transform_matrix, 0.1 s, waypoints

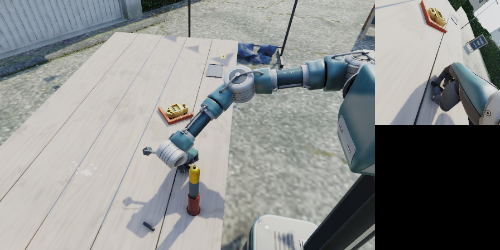R 554 -43 758, -14 1 -99, -11 -99 0, 0, tips 18 34 106, 19 55 108, 7 43 69, -10 41 61, -21 40 55. Base. Camera 426 527 1538, 15 -71 -69, -98 -20 -1
matrix: 0.984 -0.114 -0.140 0.554 -0.113 -0.993 0.012 -0.043 -0.140 0.004 -0.990 0.758; gripper: 0.000; thumb: 0.018 0.034 0.106; index: 0.019 0.055 0.108; middle: 0.007 0.043 0.069; ring: -0.010 0.041 0.061; little: -0.021 0.040 0.055
base: 0.000 0.000 0.000

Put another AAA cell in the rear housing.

matrix: 0.984 -0.114 -0.140 0.554 -0.113 -0.993 0.012 -0.041 -0.140 0.004 -0.990 0.764; thumb: 0.018 0.036 0.106; index: 0.019 0.052 0.106; middle: 0.007 0.044 0.068; ring: -0.010 0.041 0.062; little: -0.021 0.040 0.056
